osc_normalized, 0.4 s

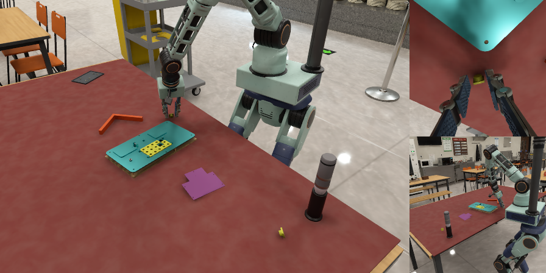R 320 -267 32, -23 -30 -93, 81 -59 -1, 29. Base. Camera 1086 569 671, -63 -54 -56, -65 76 -1

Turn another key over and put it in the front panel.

[-0.024, -0.033, 0.015, 0.354, -0.262, 0.000, 0.57, 0.000, 0.000, 0.000]
